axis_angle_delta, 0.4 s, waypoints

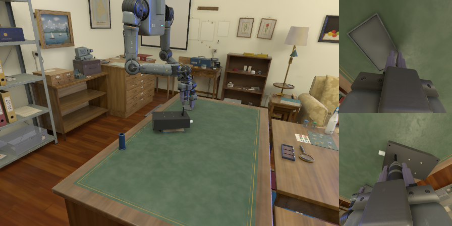R 355 -87 255, 3 -2 -100, -50 -86 0, 37. L 290 369 36, 6 10 -99, 87 -50 0, 10. Base. Camera 783 -1431 750, -34 85 -40, 92 39 5

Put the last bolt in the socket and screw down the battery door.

right position: 0.0 0.0 3.0; rotation: -0.81 -0.58 0.02 0.3; gripper: 2.7
left position: 0.0 -0.1 -0.5; rotation: 0.86 -0.51 0.02 7.5; gripper: 1.0
base: 0.0 0.0 0.0
